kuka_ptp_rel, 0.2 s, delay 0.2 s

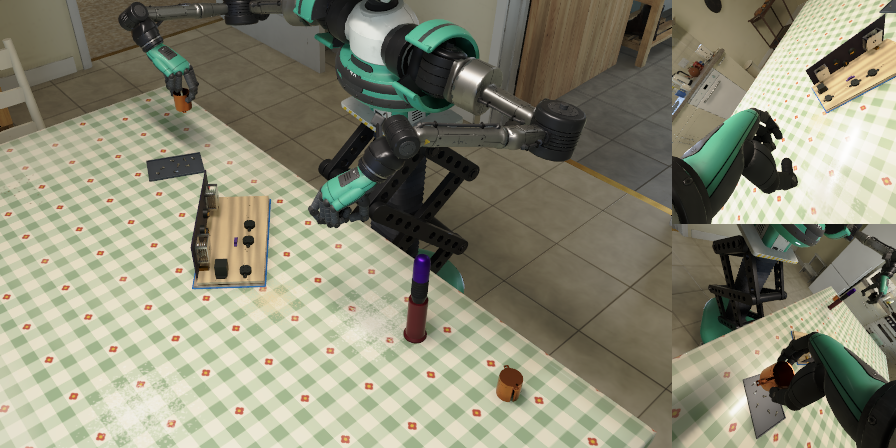R joints 63 65 -43 87 113 -109 -93, 435 -341 193, 0 -1 -100, -47 88 -1, 37, tips 15 19 125, 23 71 125, 6 71 126, -10 43 56, -22 42 51. L joints 114 103 -95 121 97 -63 -7, 422 379 237, 0 0 -100, -90 43 0, 19, tips 16 -23 106, 17 -71 108, 6 -44 74, -10 -40 66, -21 -39 60. Torso joints 229. Base. Camera 988 1220 1069, -43 -64 -63, -83 56 -1

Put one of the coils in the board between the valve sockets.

R: PTP_REL {A1 0.91, A2 -4.91, A3 -0.77, A4 1.90, A5 -1.91, A6 2.75, A7 6.45}
R: GRIP(22.8)
